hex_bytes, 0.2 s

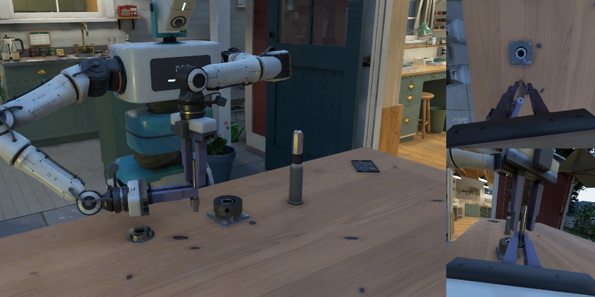R -85 436 1022, 98 -2 22, 22 0 -98, 13. L -79 403 1024, 0 100 1, 67 1 -74, 38. Base. Camera 540, 0 30 95, 100 1 0

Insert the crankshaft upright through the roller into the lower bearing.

800800800800800800FFD800800800800800800FFA800800800
